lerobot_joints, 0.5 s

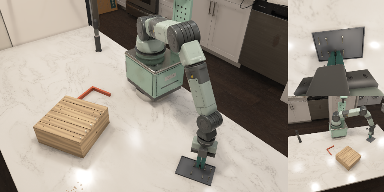R joints -70 67 7 82 -24 29 60, 166 520 17, 10 7 -99, 55 -84 0, 6. Camera 762 914 913, -48 -62 -62, -79 61 0
{"j1.pos": -70.2, "j2.pos": 66.6, "j3.pos": 7.3, "j4.pos": 81.6, "j5.pos": -23.9, "j6.pos": 28.7, "j7.pos": 60.2, "grip.pos": 6}

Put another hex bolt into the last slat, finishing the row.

{"j1.pos": -68.9, "j2.pos": 65.0, "j3.pos": 8.1, "j4.pos": 82.3, "j5.pos": -23.2, "j6.pos": 30.8, "j7.pos": 58.2, "grip.pos": 0}
